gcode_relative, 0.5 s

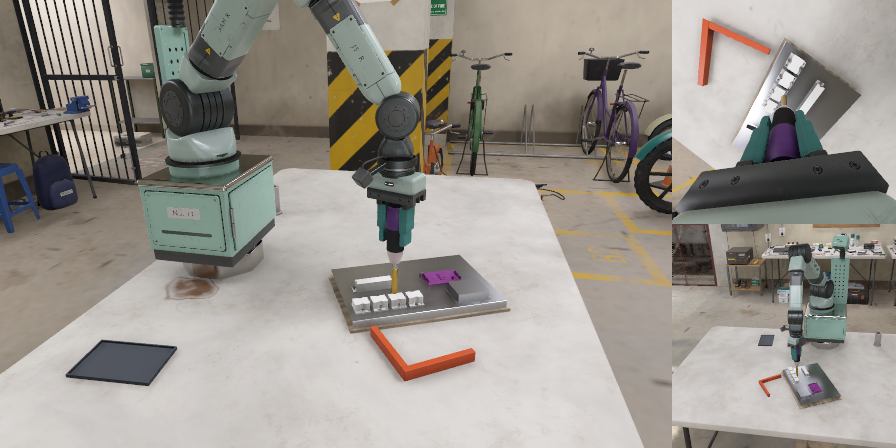R 441 -129 921, 0 0 -100, -93 37 0, 33. Camera 550 -932 1271, -25 89 -37, 97 26 -2

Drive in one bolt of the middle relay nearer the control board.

G91 G1 X0.0 Y0.0 Z-3.0 A0.0 B0.0 C0.0 S0.7
